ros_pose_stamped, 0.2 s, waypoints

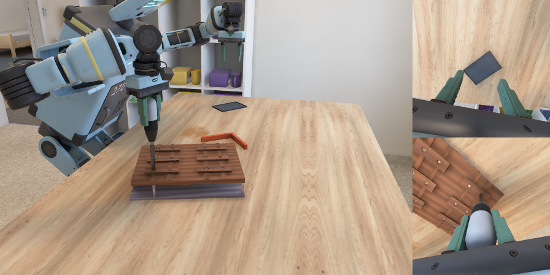R 409 -432 979, 0 -1 -100, -34 -94 1, 36. L 477 330 1011, 0 0 -100, -100 8 1, 60. Base. Camera 779 -1251 1286, -24 89 -38, 97 25 -1
right_pose: {position: {x: 0.4086, y: -0.4316, z: 0.9788}, orientation: {x: 0.985, y: -0.172, z: 0.000, w: 0.006}}
right_gripper: {position: 0.0360}
left_pose: {position: {x: 0.4772, y: 0.3305, z: 1.0115}, orientation: {x: 0.677, y: -0.736, z: -0.002, w: 0.002}}
left_gripper: {position: 0.0596}
base: {forward: 0.0000, left: 0.0000, turn_left: 0.000}

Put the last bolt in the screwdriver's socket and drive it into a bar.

right_pose: {position: {x: 0.4086, y: -0.4310, z: 0.9759}, orientation: {x: 0.985, y: -0.172, z: -0.001, w: 0.002}}
right_gripper: {position: 0.0006}
left_pose: {position: {x: 0.4775, y: 0.3303, z: 1.0115}, orientation: {x: 0.677, y: -0.736, z: -0.002, w: 0.001}}
base: {forward: -0.0001, left: -0.0001, turn_left: 0.000}
